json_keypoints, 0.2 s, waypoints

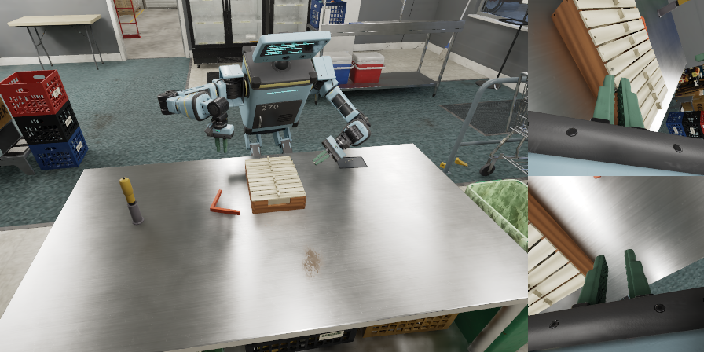R 409 -369 940, 1 -1 -100, -49 -87 1, 22. L 569 32 904, 13 -88 -47, -67 -42 61, 6. Base. Camera 1619 -505 1681, -77 21 -60, 27 96 0
{"right": {"points": [408.3, -368.0, 1059.5, 419.4, -351.2, 939.4, 399.1, -387.7, 939.7]}, "left": {"points": [554.3, 137.4, 960.2, 560.6, 26.8, 912.3, 578.0, 37.7, 896.3]}, "base": [0.0, 0.0, 0.000]}

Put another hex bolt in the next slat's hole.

{"right": {"points": [408.5, -368.2, 1059.5, 419.5, -351.4, 939.3, 399.2, -387.9, 939.6]}, "left": {"points": [565.9, 117.9, 950.9, 572.9, 3.8, 913.0, 590.4, 9.4, 904.8]}, "base": [0.1, 0.0, 0.000]}
